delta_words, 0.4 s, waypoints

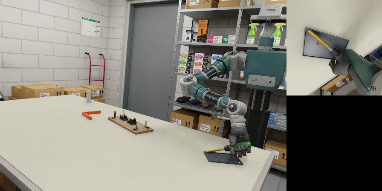R 432 384 862, -22 51 -83, 40 83 40, 0, tips 35 65 102, 20 39 66, 6 37 67, -10 33 62, -21 32 60. Base. Camera 420, 2 18 98, 100 -9 0

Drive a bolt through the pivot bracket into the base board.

R right 7 up 3 near 1 tipaway 1 ccw 1 tipright 1 open 1t499500500i501507491m499507493r499508493l500508488 B500500500
